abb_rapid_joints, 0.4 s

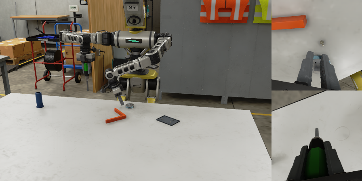R joints 102 62 -95 116 -82 92 -120, 391 -252 227, 1 0 -100, 11 99 0, 27. L joints 78 -6 -104 61 -93 93 4, 425 -12 42, -14 31 -94, -91 -42 -1, 14. Torso joints 396. Base. Camera 2005 431 697, -92 -20 -33, -21 98 -1
T_ROB_R: MoveAbsJ [102.3,61.5,-95.4,115.9,-82.4,92.1,-119.6], vmax, fine, tool0;
T_ROB_R: g_MoveTo 27.0;
T_ROB_L: MoveAbsJ [78.1,-5.7,-104.4,61.2,-93.0,93.0,3.6], vmax, fine, tool0;
T_ROB_L: g_MoveTo 14.0;
Set_torso [396.2];
Set_base [0.0,0.0,0.0];

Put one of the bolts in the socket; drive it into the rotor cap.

T_ROB_R: MoveAbsJ [102.3,61.6,-95.3,116.1,-82.4,92.0,-119.6], vmax, fine, tool0;
T_ROB_R: g_MoveTo 0.2;
T_ROB_L: MoveAbsJ [77.7,-5.7,-104.2,60.7,-92.9,92.8,5.2], vmax, fine, tool0;
Set_base [0.1,0.0,0.0];
